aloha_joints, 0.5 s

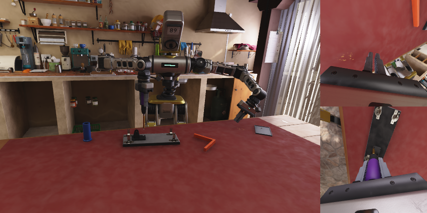R joints 95 40 -90 98 -86 92 -67, 461 -169 976, 0 0 -100, 83 56 0, 30. L joints 27 82 -46 86 115 -79 -14, 336 423 840, -11 -50 -86, -11 -85 51, 8. Torso joints 401. Base. Camera 1499 -140 1274, -96 6 -29, 5 100 3
[0.473, 1.437, -0.797, 1.503, 1.999, -1.385, -0.248, 0.07, 1.651, 0.706, -1.577, 1.703, -1.506, 1.606, -1.167, 0.27, 0.401, 0.000, 0.000, 0.000]

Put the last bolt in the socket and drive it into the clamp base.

[0.375, 1.616, -0.830, 1.400, 1.952, -1.213, -1.010, 0.08, 1.594, 0.712, -1.603, 1.706, -1.557, 1.550, -1.188, 0.00, 0.401, 0.000, 0.000, 0.000]
